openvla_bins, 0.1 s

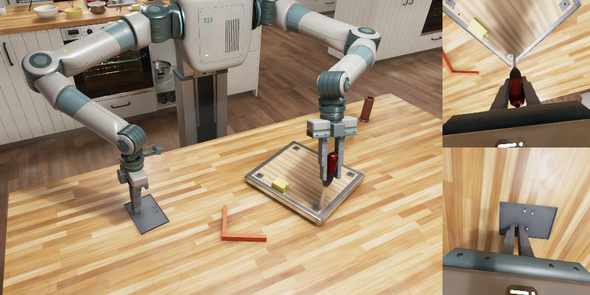R -275 194 1105, -7 84 54, 51 50 -70, 10. L 316 79 987, 6 96 26, 99 -9 14, 32. Camera 820, 0 -81 -58

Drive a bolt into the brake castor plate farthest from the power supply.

128 129 128 128 128 128 20 128 128 128 128 128 128 44
